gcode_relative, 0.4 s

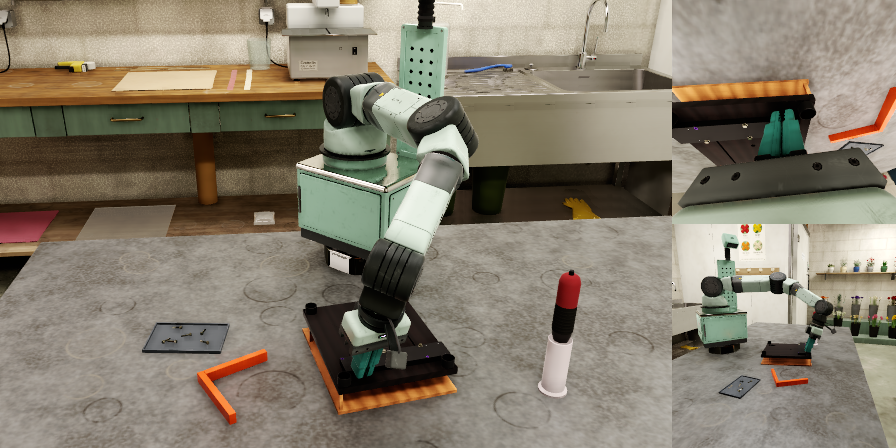R 436 324 74, -12 -31 -94, 90 -43 3, 6. Camera 1141 840 712, -71 -58 -40, -63 78 0

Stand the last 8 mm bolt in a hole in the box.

G91 G1 X0.1 Y0.0 Z-1.3 A0.0 B0.0 C0.0 S20.0
